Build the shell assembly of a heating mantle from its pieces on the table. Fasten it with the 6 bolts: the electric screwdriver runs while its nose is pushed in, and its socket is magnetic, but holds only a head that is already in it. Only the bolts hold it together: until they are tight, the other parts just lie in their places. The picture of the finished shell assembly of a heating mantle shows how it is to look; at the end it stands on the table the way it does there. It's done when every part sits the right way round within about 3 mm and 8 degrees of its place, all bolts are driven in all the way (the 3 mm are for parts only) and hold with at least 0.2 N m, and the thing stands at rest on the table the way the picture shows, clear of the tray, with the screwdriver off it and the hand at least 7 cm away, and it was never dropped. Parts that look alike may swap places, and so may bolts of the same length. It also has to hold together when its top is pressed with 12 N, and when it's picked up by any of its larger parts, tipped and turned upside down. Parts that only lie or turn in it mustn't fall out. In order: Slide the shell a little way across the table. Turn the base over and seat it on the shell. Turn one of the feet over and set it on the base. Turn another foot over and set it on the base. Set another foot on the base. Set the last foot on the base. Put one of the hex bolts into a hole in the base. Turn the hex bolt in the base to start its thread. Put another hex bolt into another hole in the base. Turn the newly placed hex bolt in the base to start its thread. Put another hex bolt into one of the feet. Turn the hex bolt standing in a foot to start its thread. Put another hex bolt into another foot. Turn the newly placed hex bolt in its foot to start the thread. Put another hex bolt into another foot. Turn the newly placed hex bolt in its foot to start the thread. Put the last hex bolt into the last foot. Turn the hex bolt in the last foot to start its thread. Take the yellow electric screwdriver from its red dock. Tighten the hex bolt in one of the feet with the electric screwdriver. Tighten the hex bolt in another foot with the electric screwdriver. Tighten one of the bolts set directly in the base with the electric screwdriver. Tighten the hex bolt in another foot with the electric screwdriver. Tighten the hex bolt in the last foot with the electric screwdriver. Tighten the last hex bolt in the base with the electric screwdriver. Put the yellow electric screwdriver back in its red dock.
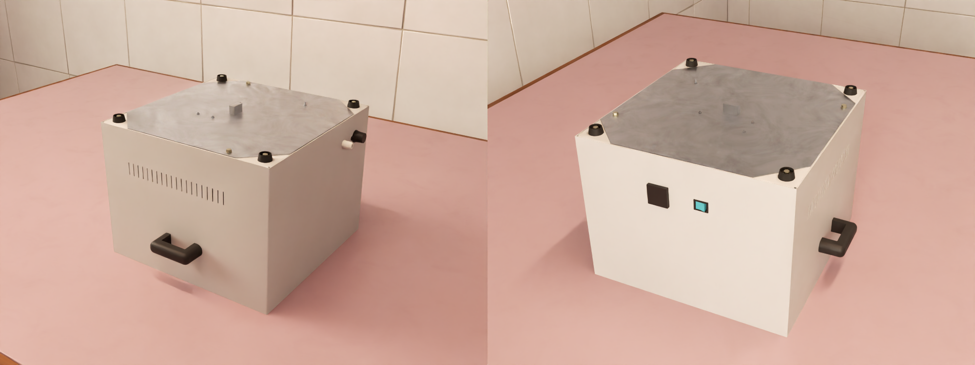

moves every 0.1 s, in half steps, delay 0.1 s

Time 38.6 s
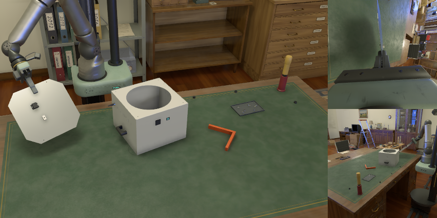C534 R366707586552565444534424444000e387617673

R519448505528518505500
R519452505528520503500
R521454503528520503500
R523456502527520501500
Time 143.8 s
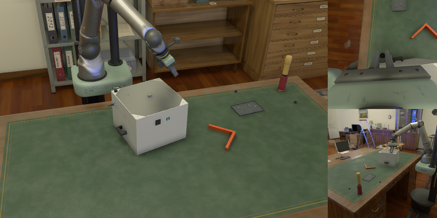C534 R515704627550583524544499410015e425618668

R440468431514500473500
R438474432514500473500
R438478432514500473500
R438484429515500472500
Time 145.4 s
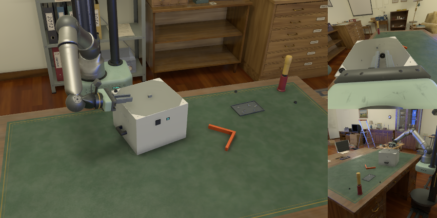C534 R470704573590514542542499409015e400647624

R500500500
hold
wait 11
R505502503
R514510507
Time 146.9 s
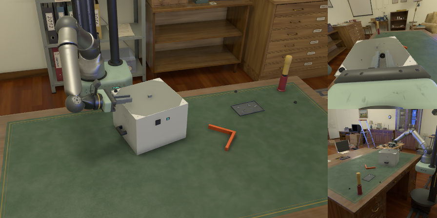C534 R470705573590514542542499409015e400648623

R523516512
R527522514
R523522512
R512520505
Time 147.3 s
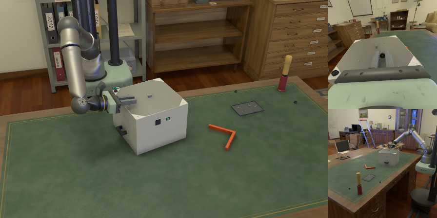C534 R475709575590514542542499409015e402648623

R504514502
hold
hold
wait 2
Re492502499
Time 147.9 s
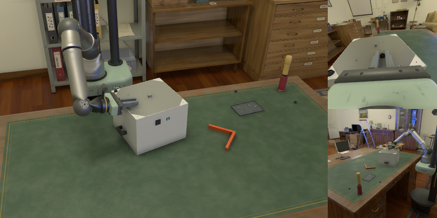C534 R476711576590514542542499409015e402649622

R500502500500500500514
R500502500500500500513
hold
hold
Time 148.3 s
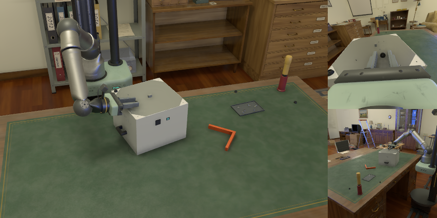C534 R476711576590514542542499409028e401649622

R500496500
R500484500497500503500
R500474500495500509500
R499478498489500525500
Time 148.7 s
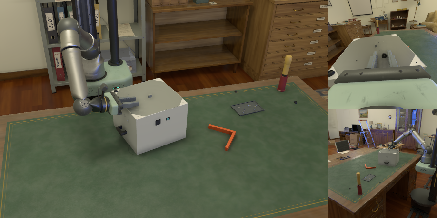C534 R476710576590515542542499409028e401648622

R499486498481500539500
R497490500476500549500
R497492500474500553500
R496492498474500553500
